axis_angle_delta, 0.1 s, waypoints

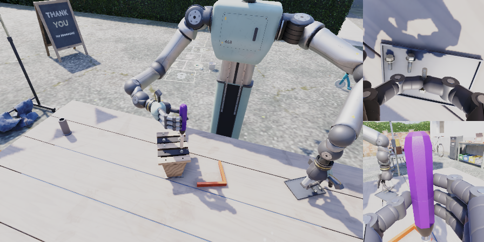R 574 -141 291, 34 94 1, 94 -34 2, 22, tips 0 -21 145, 23 18 146, 0 18 146, -23 18 146. L 499 436 38, -8 11 -99, 59 -80 -14, 0, tips 0 9 129, 23 -78 145, 0 -7 131, -23 -78 145. Base. Camera 1213 66 807, -75 -24 -61, -33 94 3

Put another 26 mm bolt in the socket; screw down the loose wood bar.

right position: -0.2 0.8 0.2; gripper: 0.6; thumb: 0.0 3.1 -1.5; index: 0.0 -1.8 -0.7; middle: 0.0 -1.9 -0.7; ring: 0.0 -1.8 -0.8
left position: 0.1 -0.8 0.6; rotation: -0.61 -0.37 0.70 3.6; gripper: 0.0; thumb: 0.0 -1.7 -1.3; index: 0.0 -0.2 0.0; middle: 0.0 2.6 -2.2; ring: 0.0 -0.1 -0.1
base: 0.0 0.0 0.0
